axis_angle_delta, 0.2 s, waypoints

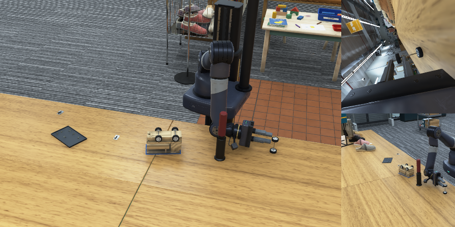R 352 404 68, -20 98 -5, 1 -5 -100, 24. Base. Camera 1893 699 1120, -76 -38 -53, -45 89 1

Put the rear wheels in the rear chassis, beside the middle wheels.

position: -0.2 0.9 -0.1; rotation: 0.34 0.39 -0.86 0.1
